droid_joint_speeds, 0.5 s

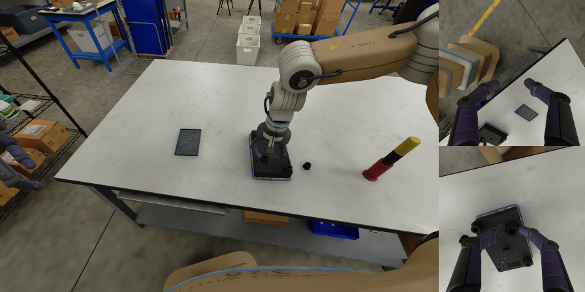R joints 105 33 -115 104 -70 6 108, 393 -254 109, 1 0 -100, 60 80 1, 19, tips 0 -18 146, 0 18 146. L joints 138 36 -123 110 -75 33 3, 370 290 277, 0 1 -100, 90 43 0, 44, tips 0 30 146, 0 -30 146. Torso joints 476. Base. Head -15 50. Camera 98 -20 581, 62 -17 -77, -26 -97 0

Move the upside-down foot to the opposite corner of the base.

[-0.17, -0.02, -0.01, -0.05, 0.07, -0.14, 0.18, 0.97, 0.000, 0.000, 0.000, 0.000, 0.000, 0.000, 0.00, 0.00, 0.00, 0.00, 0.00, 0.00, 0.00, 0.65, 0.000, 0.000, 0.000, 0.000, 0.000, 0.000, 0.000, 0.000, 0.000, 0.000, 0.00, 0.00]
